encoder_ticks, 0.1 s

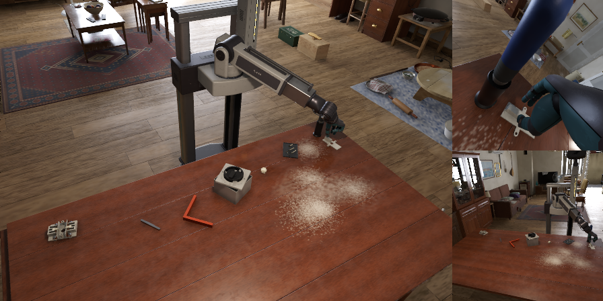R joints -29 75 114 38 -65 -83, 521 387 819, 1 0 -100, -13 99 0, 26, tips 15 27 122, 24 68 123, 6 68 123, -8 31 79, -18 32 70. Torso joints 678. Base. Camera 1474 -830 1919, -65 38 -66, 48 88 3
1719,2897,114,2484,1309,1108,26,15,27,122,24,68,123,6,68,123,-8,31,79,-18,32,70,678,0,0,2048

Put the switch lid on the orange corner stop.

1719,2880,118,2489,1321,1098,26,15,27,122,24,69,123,7,68,123,-8,31,78,-18,32,71,678,0,0,2048
